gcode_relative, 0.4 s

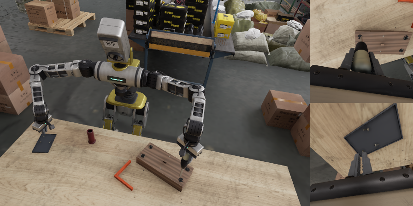R 366 -401 72, -9 -23 -97, 99 -12 -6, 7. L 486 471 272, 0 -1 -100, -57 -82 1, 36. Base. Camera 1074 384 1077, -75 -11 -65, -20 98 7

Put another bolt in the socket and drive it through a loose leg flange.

T1 G91 G1 X-7.4 Y-28.3 Z-29.3 A-5.1 B-2.0 C-1.4 S8.6
T2 G91 G1 X0.4 Y4.7 Z-14.8 A0.0 B0.0 C0.0 S25.6
